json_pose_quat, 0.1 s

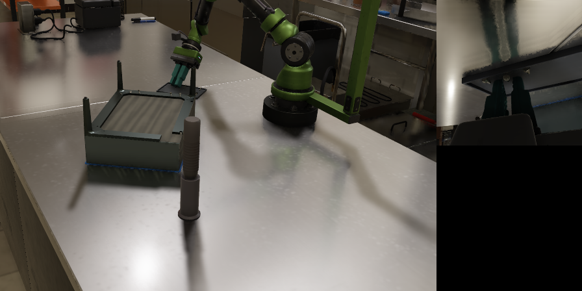R 212 -365 21, 57 30 -77, -46 89 0, 11. Camera 977 1098 604, -49 -75 -44, -85 52 5
{"arm": {"position": [0.212, -0.365, 0.021], "rotation": [0.333, -0.225, 0.912, 0.081], "gripper": 0.011}}

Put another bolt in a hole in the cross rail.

{"arm": {"position": [0.210, -0.366, 0.021]}}
